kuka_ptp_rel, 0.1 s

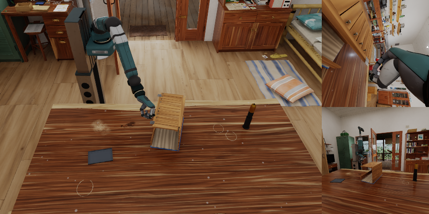R joints 61 60 78 -17 -43, 424 -669 231, -13 -61 -78, 88 -44 19, 0, tips 17 40 106, 19 53 108, 6 43 71. Torso joints 756. Base. Camera 517 -1670 1282, -1 73 -69, 100 2 1

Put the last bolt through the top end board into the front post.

PTP_REL {A1 -0.44, A2 1.10, A3 -1.42, A4 -0.89, A5 -3.43}
GRIP(0.3)
